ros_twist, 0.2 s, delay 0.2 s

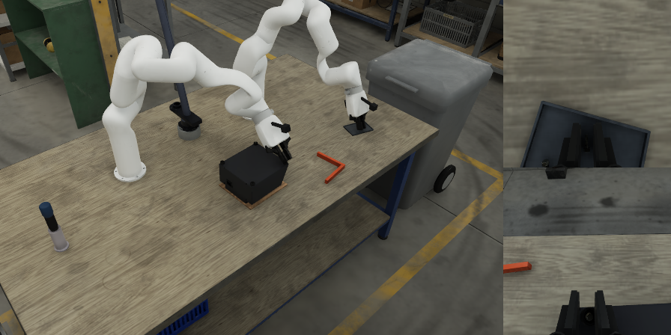R 508 87 149, 75 3 -67, 1 -100 -4, 14. L 472 614 32, 45 -2 -89, -4 -100 0, 11. Camera 1377 -847 1172, -57 50 -65, 66 75 1

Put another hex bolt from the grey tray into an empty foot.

right_twist: {linear: {x: 0.000, y: 0.000, z: 0.000}, angular: {x: 0.00, y: 0.00, z: 0.00}}
right_gripper: {position: 0.014}
left_twist: {linear: {x: 0.009, y: -0.002, z: -0.002}, angular: {x: 0.00, y: 0.00, z: 0.00}}
left_gripper: {position: 0.011}
